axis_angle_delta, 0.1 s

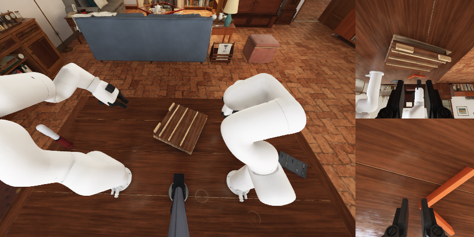R 453 -324 92, 2 -5 -100, 30 -95 5, 18. L 414 328 250, 0 -64 -77, 100 0 0, 30. Camera -87 2 799, 59 2 -81, 3 -100 0

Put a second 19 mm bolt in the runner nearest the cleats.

right position: -0.8 -5.2 0.0; rotation: -0.10 0.00 -1.00 5.0
